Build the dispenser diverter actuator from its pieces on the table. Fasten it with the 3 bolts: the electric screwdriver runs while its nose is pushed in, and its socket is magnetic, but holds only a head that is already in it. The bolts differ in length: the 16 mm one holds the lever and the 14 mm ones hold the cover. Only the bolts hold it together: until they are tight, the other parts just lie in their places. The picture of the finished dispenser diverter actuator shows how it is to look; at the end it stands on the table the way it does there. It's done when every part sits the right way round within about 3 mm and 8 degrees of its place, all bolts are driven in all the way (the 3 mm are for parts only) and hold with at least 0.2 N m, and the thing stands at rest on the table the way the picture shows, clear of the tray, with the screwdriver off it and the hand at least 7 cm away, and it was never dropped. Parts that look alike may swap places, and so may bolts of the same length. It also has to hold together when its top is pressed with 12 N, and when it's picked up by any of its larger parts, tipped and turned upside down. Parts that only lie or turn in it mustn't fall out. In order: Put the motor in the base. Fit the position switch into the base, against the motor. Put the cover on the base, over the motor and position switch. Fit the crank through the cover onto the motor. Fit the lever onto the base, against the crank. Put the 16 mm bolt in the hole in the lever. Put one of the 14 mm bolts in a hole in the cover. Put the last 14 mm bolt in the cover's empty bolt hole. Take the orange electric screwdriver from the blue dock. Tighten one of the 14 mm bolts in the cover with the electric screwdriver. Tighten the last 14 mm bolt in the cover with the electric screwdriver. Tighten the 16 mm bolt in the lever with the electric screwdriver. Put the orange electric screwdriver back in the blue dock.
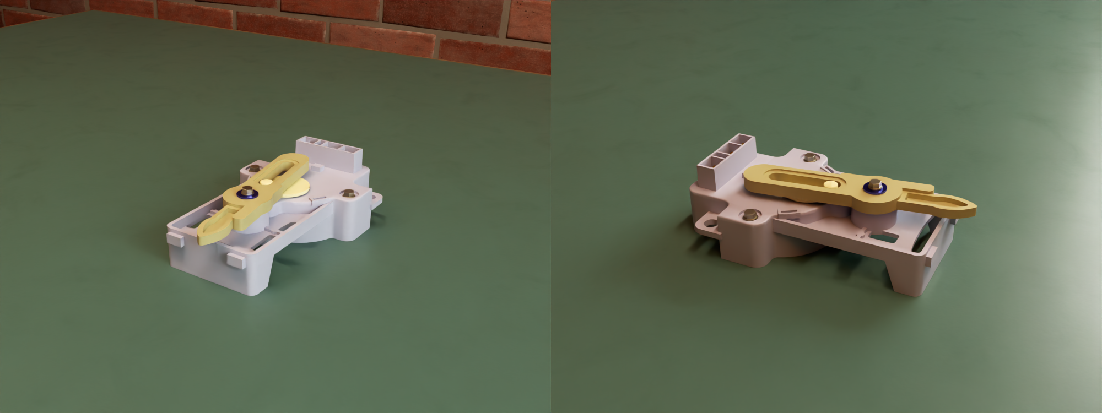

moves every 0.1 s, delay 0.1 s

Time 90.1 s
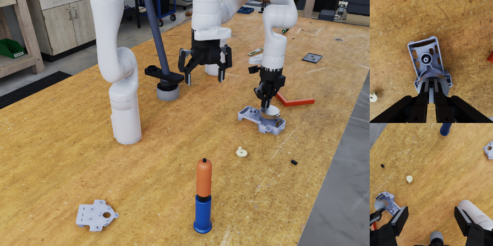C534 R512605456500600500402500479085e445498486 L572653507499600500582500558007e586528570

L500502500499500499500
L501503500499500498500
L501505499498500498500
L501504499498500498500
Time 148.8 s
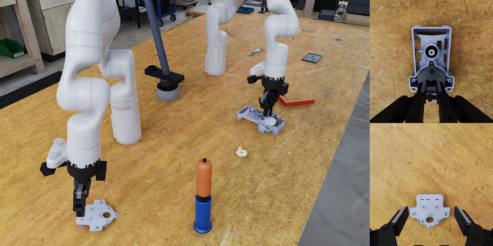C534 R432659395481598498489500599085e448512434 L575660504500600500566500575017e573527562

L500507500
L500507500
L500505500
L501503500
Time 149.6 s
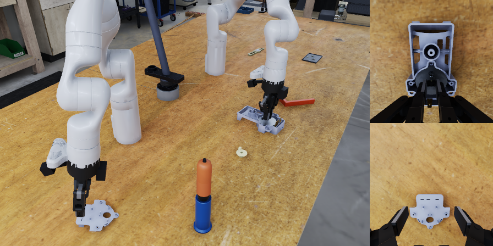C534 R432659395481598498489500599085e448512434 L575664504500600500566500575017e573529560

L499502500
L500502500
L501502500
L501502500
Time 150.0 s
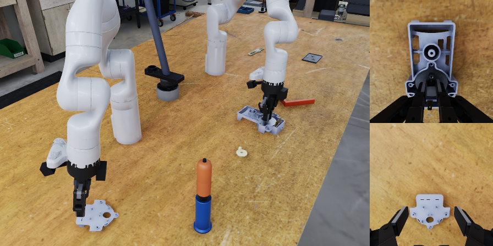C534 R432659395481598498489500599085e448512434 L575665504500600500566500575017e573529560

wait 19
L500500501
hold
L499500501
hold
L499501501
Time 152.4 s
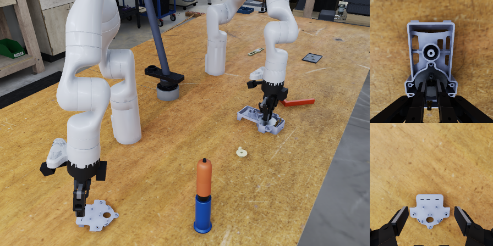C534 R432659395481598498489500599085e448512434 L575665504500600500566500576017e574529560

L499501500
L499501500501500501515
L499501500501500501507
L500501500500500500500
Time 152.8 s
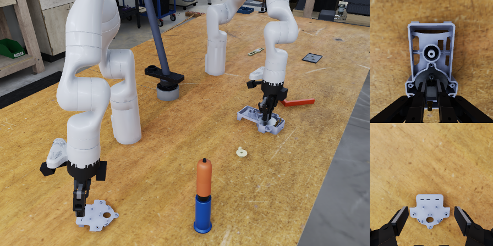C534 R432659395481598498489500599085e448512434 L575665504500600501566500575017e574530560

L500501500
hold
L500498500
L500497500
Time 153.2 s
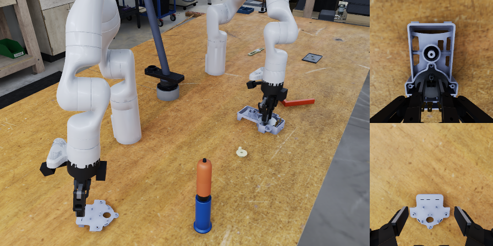C534 R432659395481598498489500599085e448512434 L574665504500600500566500575024e574530560

L500494500
L500491500
L500488500
L500487500
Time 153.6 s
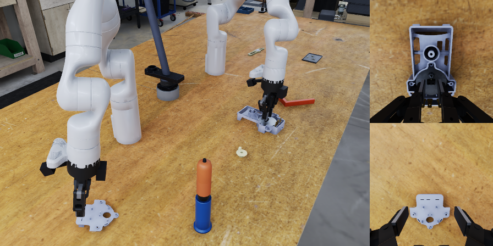C534 R432659395481598498489500599085e448512434 L574662504500600500566500575024e573529561

L500488500
L500491499
L500494499
hold
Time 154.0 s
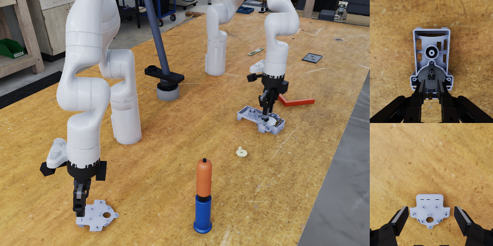C534 R432659395481598498489500599085e448512434 L574658504500600500566500575024e573526563

hold
hold
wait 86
R500503499
R499506499
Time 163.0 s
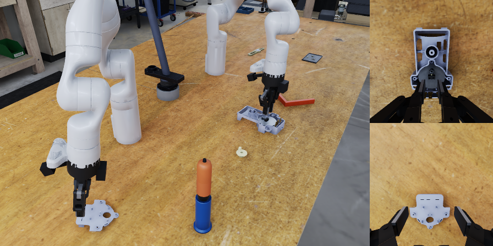C534 R432659395481598498489500599085e448512434 L574657504500600500566500575024e573526563

R497510499
R496513498
R496517498
R497517498
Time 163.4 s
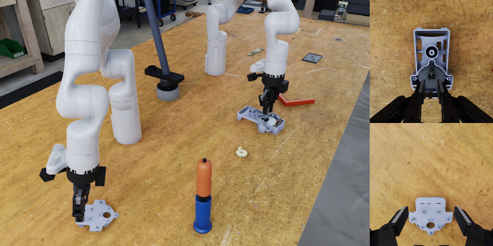C534 R430664394481598498489500599085e448514430 L574657504500600500566500575024e573526563

R498513499
R499509499
R500506499
R500504499
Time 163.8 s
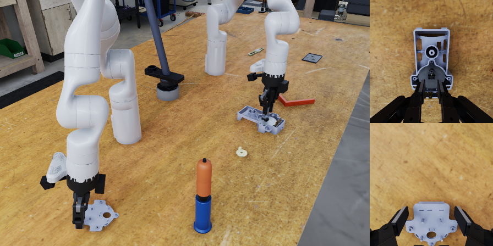C534 R430669394481598498489499599085e448518425 L574657504500600500566500575024e573526563

hold
hold
R500500500500500500460
R500500500500500500460
R500500500500500500460
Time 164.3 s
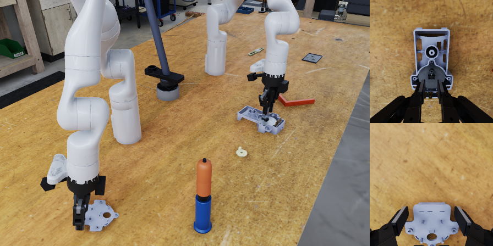C534 R430670394481598498489500599085e448519424 L574657504500600500566500575024e573526563

hold
R500500499500500500490
R500500499500500500490
R500500500500500500490
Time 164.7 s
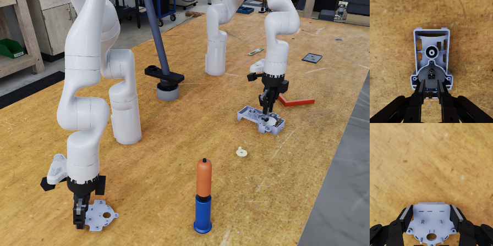C534 R430670393481598498489500599070e448518424 L574657504500600500566500575024e573526563

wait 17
R500499500 L500497500
R501498500 L501493500
R500493500 L501487500499499500500
R499487501 L502482502499497501506
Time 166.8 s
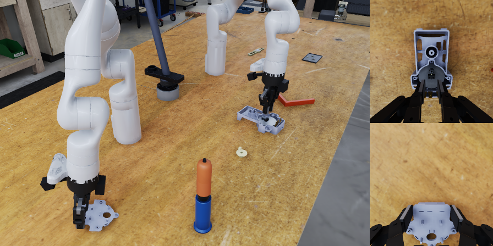C534 R430670394481598498489500599070e448518424 L574656504500600500566500575024e572525564

R499478500 L501479502498494502500e496488514
R500472500 L502479502497491503500
R503468502501502500500 L502482502496488504500
R507470507502505499500 L505485502495485505500
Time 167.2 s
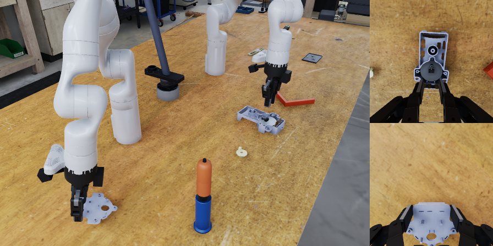C534 R430661394481598498489500599070e447513432 L575648505498600497559504580030e571521570

R516473512504508497500 L504487502494484506500
R524477518506511496500 L503489503494483506500
R530481523507514496500 L503489503494483507500
R534483525508515495500 L504488503494483507500
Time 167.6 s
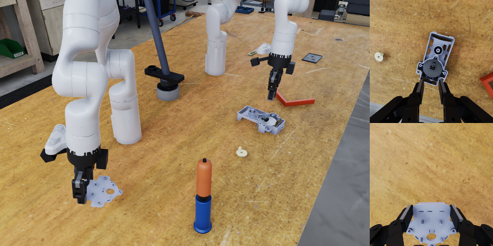C534 R436649399485599504500496600070e446508442 L576642506492599488538514591030e573517578

R537484526509516495500 L504488503495483508500
R538484524510517495500 L502487502495484508500
R539485524510516496500 L504487502496484508500
R537486525511516497500 L504487502496484509500
